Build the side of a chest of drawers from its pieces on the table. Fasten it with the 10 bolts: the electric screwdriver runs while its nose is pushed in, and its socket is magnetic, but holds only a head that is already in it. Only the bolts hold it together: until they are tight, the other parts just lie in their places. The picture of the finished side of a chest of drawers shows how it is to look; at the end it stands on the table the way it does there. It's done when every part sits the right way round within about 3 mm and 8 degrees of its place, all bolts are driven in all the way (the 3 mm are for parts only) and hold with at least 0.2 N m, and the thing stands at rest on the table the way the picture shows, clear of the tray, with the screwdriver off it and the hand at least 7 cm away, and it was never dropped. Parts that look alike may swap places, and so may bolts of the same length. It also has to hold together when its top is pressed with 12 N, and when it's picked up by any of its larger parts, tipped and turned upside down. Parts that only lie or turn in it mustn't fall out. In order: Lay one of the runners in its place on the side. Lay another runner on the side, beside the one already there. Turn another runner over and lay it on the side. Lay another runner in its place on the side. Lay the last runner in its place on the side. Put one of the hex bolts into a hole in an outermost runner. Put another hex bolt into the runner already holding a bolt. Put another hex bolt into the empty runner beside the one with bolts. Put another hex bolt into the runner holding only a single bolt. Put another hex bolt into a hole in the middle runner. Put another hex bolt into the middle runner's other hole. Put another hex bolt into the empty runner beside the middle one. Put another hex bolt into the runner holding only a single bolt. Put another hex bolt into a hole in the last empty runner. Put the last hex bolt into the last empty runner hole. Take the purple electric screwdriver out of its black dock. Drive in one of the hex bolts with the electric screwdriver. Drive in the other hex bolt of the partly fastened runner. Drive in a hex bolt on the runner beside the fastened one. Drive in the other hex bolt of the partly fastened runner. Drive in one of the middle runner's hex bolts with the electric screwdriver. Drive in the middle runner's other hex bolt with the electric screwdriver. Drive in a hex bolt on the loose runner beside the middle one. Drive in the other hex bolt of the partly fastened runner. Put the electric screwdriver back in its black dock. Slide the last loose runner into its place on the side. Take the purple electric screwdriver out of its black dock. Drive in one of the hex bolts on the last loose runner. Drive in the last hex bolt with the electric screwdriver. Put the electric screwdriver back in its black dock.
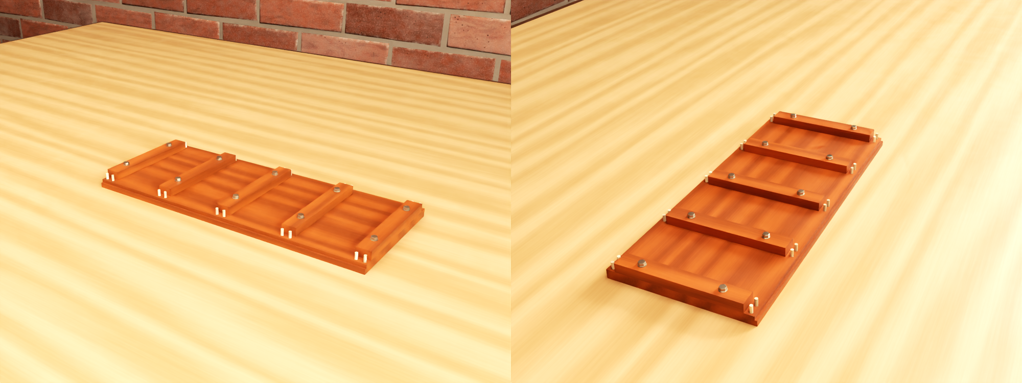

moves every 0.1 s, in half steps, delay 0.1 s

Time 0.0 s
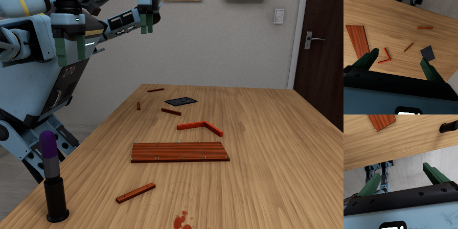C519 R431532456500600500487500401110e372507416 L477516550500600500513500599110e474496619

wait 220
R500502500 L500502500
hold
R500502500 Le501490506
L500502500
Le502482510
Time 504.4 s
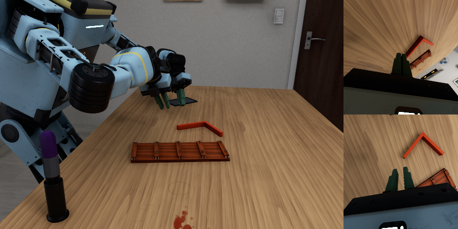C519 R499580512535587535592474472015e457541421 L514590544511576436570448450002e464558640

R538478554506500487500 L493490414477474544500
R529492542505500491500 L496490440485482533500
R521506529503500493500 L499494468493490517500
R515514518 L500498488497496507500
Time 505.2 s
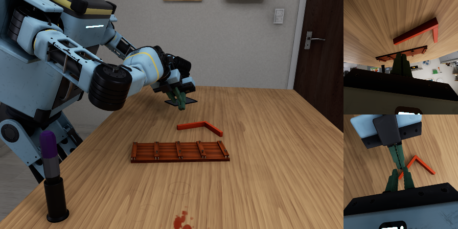C519 R508579525543582538590467471015e462543430 L512588527501567426590467471002e467563629

hold
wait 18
R500504500
R502508502
R507514507
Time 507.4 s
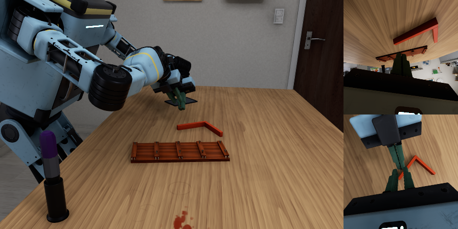C519 R509580525543582538590467471015e462543430 L512588527501567426590467471002e467563629

R512522510
R512522510498502502500
R507516507
R503508504500500500500
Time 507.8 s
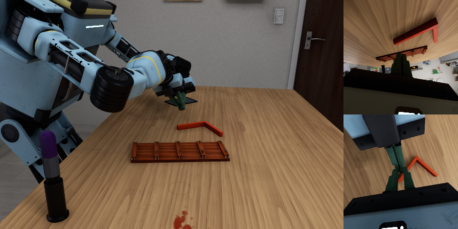C519 R511583527542582537590467471015e463545433 L512588527501567426590467471002e467563629

hold
hold
R500500500500500500485
hold
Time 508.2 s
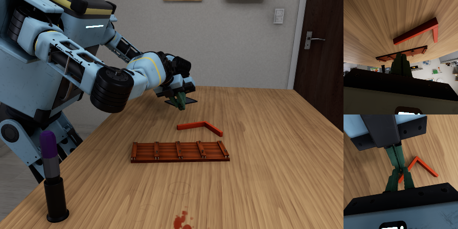C519 R511584527543582538590467471015e462545433 L512588527501567426590467471002e467563629

hold
hold
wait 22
L500500500500500500514
L500500500500500500508
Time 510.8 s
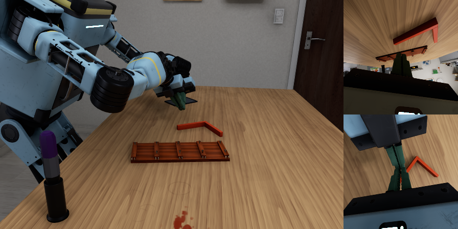C519 R511584527542582538590467471006e462545433 L512588527501567426590467471007e467563629

hold
hold
hold
R496494499 L501496506
R491488493 L502490514
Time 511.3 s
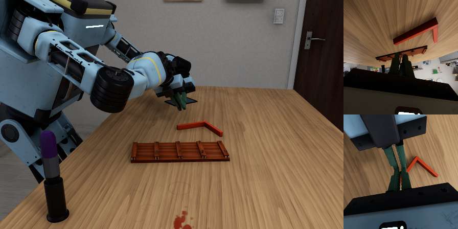C519 R511584527543582538590467471006e462545433 L512588527501567426590467471009e467563630

R486488480500500502500 L501486520
R480496467499500504500 L502488522
R470504444499500508500 L502492514
R459508426498500513500e460484434
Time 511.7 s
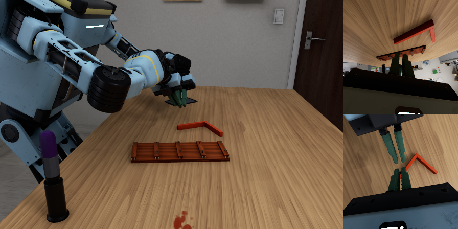C519 R507582522541583538590469471006e459544426 L513586531501567426590467471009e466561633

R455510412498500514500
R454512410498498514500 L500500500
R452514409498500514500
R452512409498500514500
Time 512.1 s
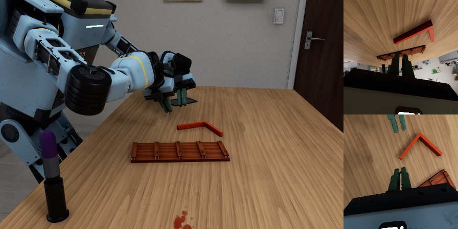C519 R497584503532587537593478471006e446540410 L513585532501567426590467471009e466561633

R452512409498500514500
R452512411498500514500
R452510411496500515500
R452510411496500515500e427456452
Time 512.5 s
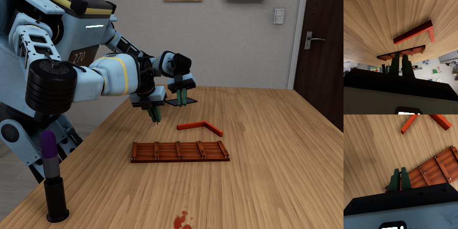C519 R487587483523591536595487471006e430533398 L513585532501567426590467471009e466561633

R452510409496500515500
R452512411498500513500
R456514422498500513500
R466512435498500511500
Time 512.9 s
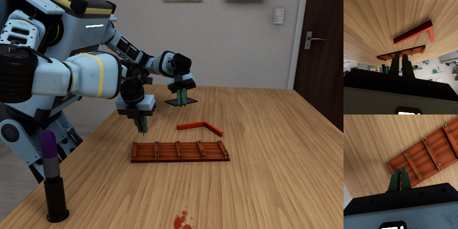C519 R476589464514593534596496471006e414524390 L513585532501567426590467471009e466561633

R479520459
R491528481498500502500
R497526494
R500516498 L500500500
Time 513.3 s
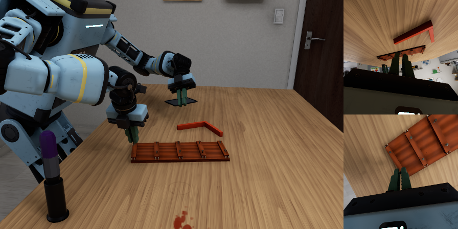C519 R472594457510594533596499472006e411524389 L513585532501567426590467471009e466561633

R500508500
hold
hold
hold
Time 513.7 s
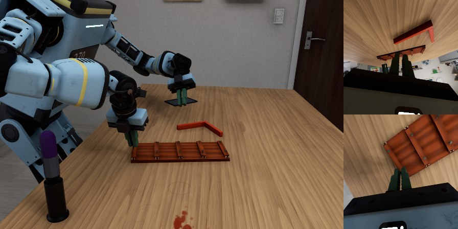C519 R472595457510594533596499472006e411524389 L513585532501567426590467471009e466561633

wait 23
R500502500
R500504498
R500510498502500502500
R499514496
R500512498
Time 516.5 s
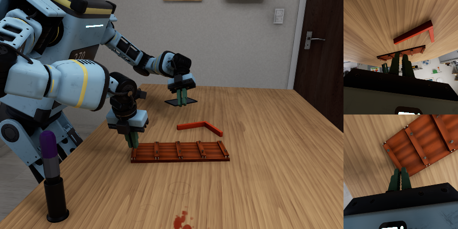C519 R472597456510594534596500471006e411524389 L513585532501567426590467471009e466561633

R500508498
R500506500
R503504504
R503502504
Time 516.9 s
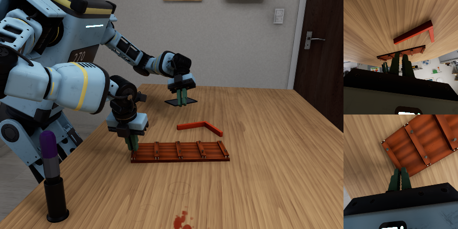C519 R472599456510594534596500472006e411525390 L513585532501567426590467471009e466561633

R500500502
R498500500
R500502498
hold
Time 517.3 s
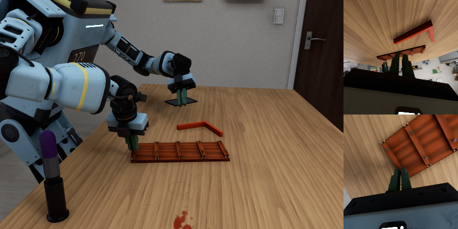C519 R472599456510594534596500472006e411525390 L513585532501567426590467471009e466561633

R502500500
hold
R502500502
R502502500
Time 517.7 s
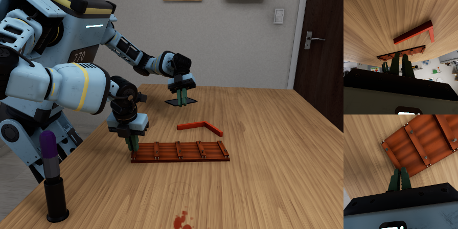C519 R472599456510594534596500471006e411525390 L513585532501567426590467471009e466561633

R500502500
R500502500
R500502500
hold
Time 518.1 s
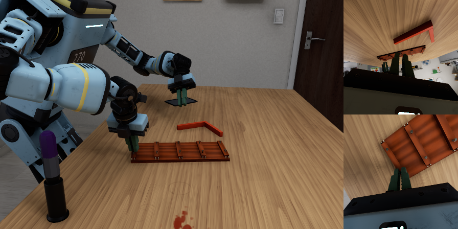C519 R472599456510594534596500472006e411525390 L513585532501567426590467471009e466561633

hold
hold
hold
hold
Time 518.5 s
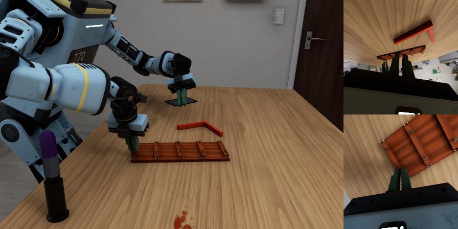C519 R472599456510594534596500472006e411525390 L513585532501567426590467471009e466561633

hold
hold
hold
hold
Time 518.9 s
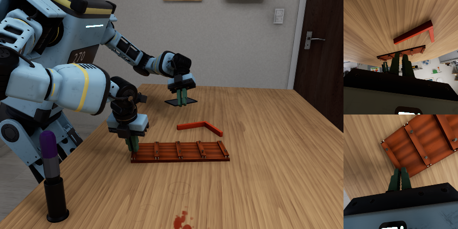C519 R472599456510594534596500472006e411525390 L513585532501567426590467471009e466561633

hold
hold
hold
hold
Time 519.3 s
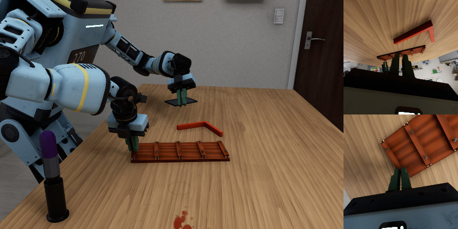C519 R472599456510594534596500472006e411525390 L513585532501567426590467471009e466561633

hold
hold
hold
hold
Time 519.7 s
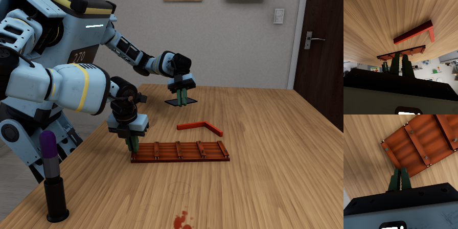C519 R472599456510594534596500472006e411525390 L513585532501567426590467471009e466561633

hold
hold
hold
hold
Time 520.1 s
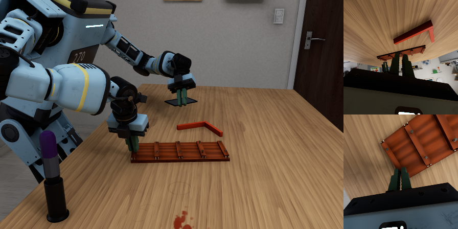C519 R472599456510594534596500472006e411525390 L513585532501567426590467471009e466561633

hold
hold
hold
hold
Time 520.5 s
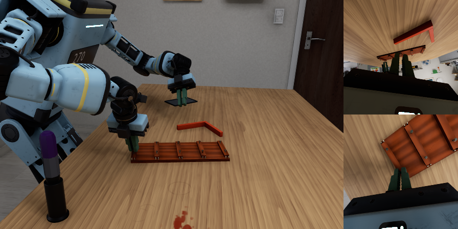C519 R472599456510594534596500472006e411525390 L513585532501567426590467471009e466561633

hold
hold
hold
hold
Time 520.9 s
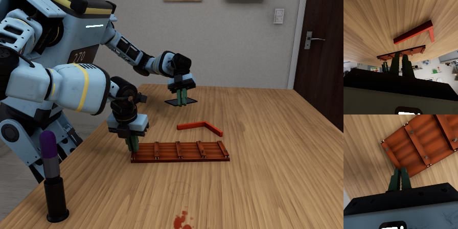C519 R472599456510594534596500472006e411525390 L513585532501567426590467471009e466561633

hold
hold
hold
hold
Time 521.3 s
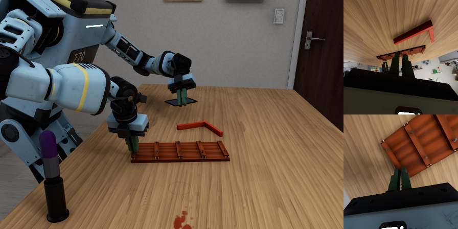C519 R472599456510594534596500472006e411525390 L513585532501567426590467471009e466561633

hold
hold
hold
hold
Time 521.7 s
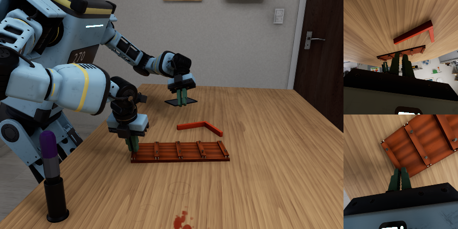C519 R472599456510594534596500472006e411525390 L513585532501567426590467471009e466561633

hold
hold
hold
hold
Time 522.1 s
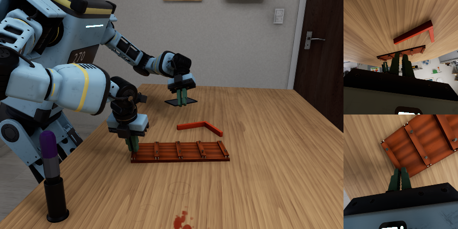C519 R472599456510594534596500472006e411525390 L513585532501567426590467471009e466561633

hold
hold
hold
hold
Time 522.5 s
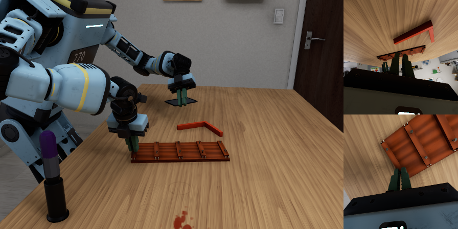C519 R472599456510594534596500472006e411525390 L513585532501567426590467471009e466561633

hold
hold
hold
hold
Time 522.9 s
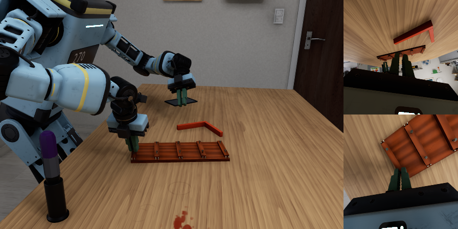C519 R472599456510594534596500472006e411525390 L513585532501567426590467471009e466561633

hold
hold
hold
hold
hold
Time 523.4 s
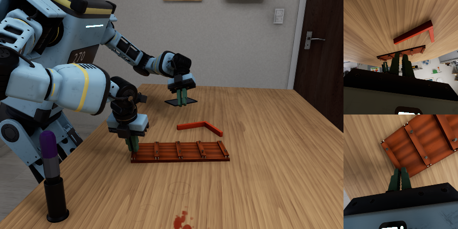C519 R472599456510594534596500472006e411525390 L513585532501567426590467471009e466561633

hold
hold
hold
hold
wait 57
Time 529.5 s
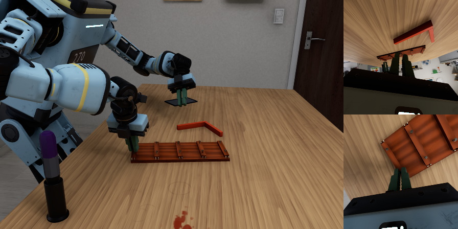C519 R472599456510594534596500472006e411525390 L513585532501567426590467471009e466561633

hold
hold
hold
hold
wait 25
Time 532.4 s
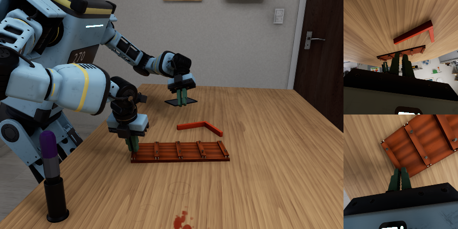C519 R472599456510594534596500472006e411525390 L513585532501567426590467471009e466561633

R500502500
R500506500
R500510500
R500508500502500500514
R500504500502500500509
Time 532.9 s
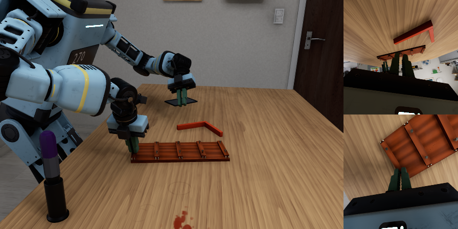C519 R472601456510594534596500472006e411526390 L513585532501567426590467471009e466561633

R500502500500500500500
hold
hold
R500494500
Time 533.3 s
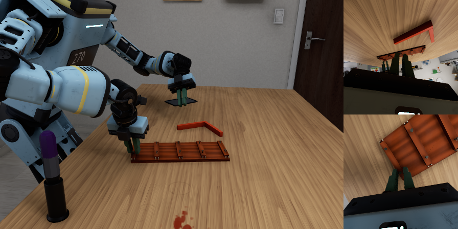C519 R473601456510593534596500472015e411526390 L513585532501567426590467471009e466561633

R500484500
R497470496
R494456489498502502500
R484452468497508505500
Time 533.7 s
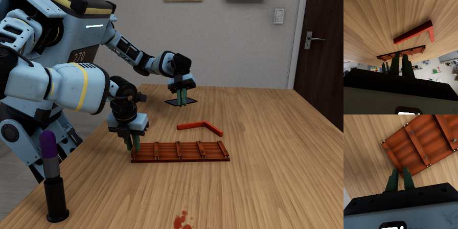C519 R472596456510594534596500471015e409523389 L513585532501567426590467471009e466561633

R475454448493514507537
R468452430491516508500
R464450421491518508500
R459448418490520510500
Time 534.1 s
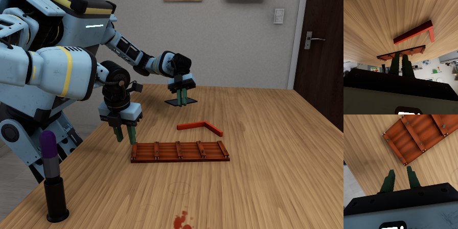C519 R466586444509596528592503462046e397513387 L513585532501567426590467471009e466561633

R459448418490520510500
R459448418489520508500e430458506
R459448416489520508500
R461448417491520508500
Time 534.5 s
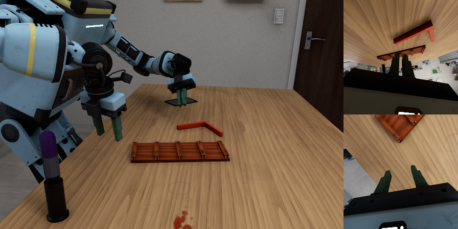C519 R458574426506598519585505448052e382503388 L513585532501567426590467471009e466561633

R461450417489520508500
R462450419489520506500
R462450419489522506500
R461448417489522506500e456482518
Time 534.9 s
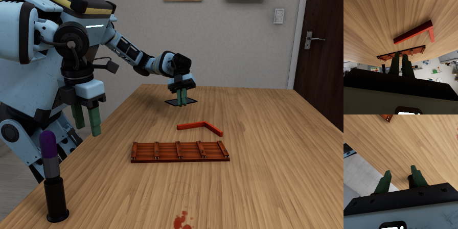C519 R449563408504599511576504435052e370497392 L513585532501567426590467471009e466561633

R461448417489520506500
R462450421489520504500
R463456427489518504500
R473472448492512503500
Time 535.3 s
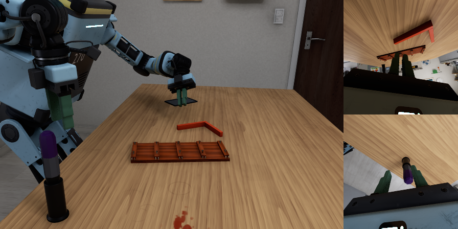C519 R440552391502600503564501424052e362493396 L513585532501567426590467471009e466561633

R484492468496508503500
R493508485
R499514494498502500500
R500512500
